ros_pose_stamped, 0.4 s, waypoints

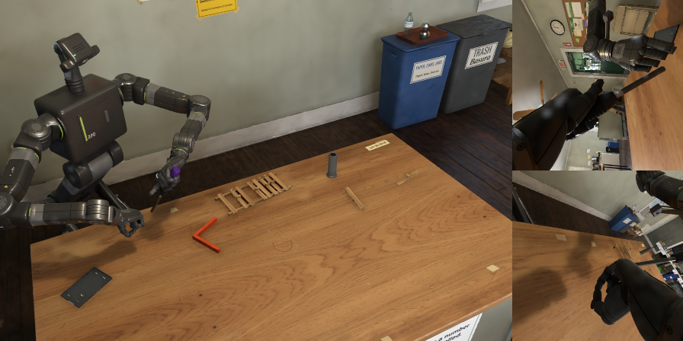R 446 -214 860, 13 5 -99, -11 99 4, 0, tips 18 40 106, 20 51 108, 7 45 63, -10 43 56, -22 42 51. L 578 -115 1024, 70 -45 -55, 28 89 -36, 0, tips 64 -96 79, 21 -30 75, 5 -27 64, -11 -25 60, -29 -45 74. Base. Camera 1516 -922 2001, -47 65 -59, 83 56 -5
right_pose: {position: {x: 0.4458, y: -0.2140, z: 0.8603}, orientation: {x: -0.055, y: 0.996, z: 0.023, w: 0.067}}
right_gripper: {position: 0.0000}
right_thumb: {thumb_x: 0.0176, thumb_y: 0.0396, thumb_z: 0.1064}
right_index: {index_x: 0.0195, index_y: 0.0514, index_z: 0.1080}
right_middle: {middle_x: 0.0066, middle_y: 0.0452, middle_z: 0.0629}
right_ring: {ring_x: -0.0102, ring_y: 0.0433, ring_z: 0.0562}
right_little: {little_x: -0.0221, little_y: 0.0420, little_z: 0.0513}
left_pose: {position: {x: 0.5782, y: -0.1147, z: 1.0235}, orientation: {x: 0.053, y: 0.880, z: -0.229, w: 0.413}}
left_gripper: {position: 0.0000}
left_thumb: {thumb_x: 0.0645, thumb_y: -0.0964, thumb_z: 0.0788}
left_index: {index_x: 0.0209, index_y: -0.0298, index_z: 0.0747}
left_middle: {middle_x: 0.0047, middle_y: -0.0268, middle_z: 0.0636}
left_ring: {ring_x: -0.0110, ring_y: -0.0254, ring_z: 0.0601}
left_little: {little_x: -0.0289, little_y: -0.0453, little_z: 0.0743}
base: {forward: 0.0000, left: 0.0000, turn_left: 0.000}

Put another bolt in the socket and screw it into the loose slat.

right_pose: {position: {x: 0.4462, y: -0.1890, z: 0.8651}, orientation: {x: -0.151, y: 0.970, z: 0.084, w: 0.168}}
right_gripper: {position: 0.0002}
right_thumb: {thumb_x: 0.0197, thumb_y: 0.0546, thumb_z: 0.0973}
right_index: {index_x: 0.0224, index_y: 0.0355, index_z: 0.0950}
right_ring: {ring_x: -0.0104, ring_y: 0.0434, ring_z: 0.0560}
right_little: {little_x: -0.0218, little_y: 0.0420, little_z: 0.0513}
left_pose: {position: {x: 0.5779, y: -0.1146, z: 1.0241}, orientation: {x: 0.053, y: 0.881, z: -0.228, w: 0.412}}
left_thumb: {thumb_x: 0.0642, thumb_y: -0.0960, thumb_z: 0.0798}
left_index: {index_x: 0.0213, index_y: -0.0299, index_z: 0.0717}
left_middle: {middle_x: 0.0051, middle_y: -0.0285, middle_z: 0.0620}
left_ring: {ring_x: -0.0107, ring_y: -0.0269, ring_z: 0.0576}
left_little: {little_x: -0.0289, little_y: -0.0451, little_z: 0.0740}
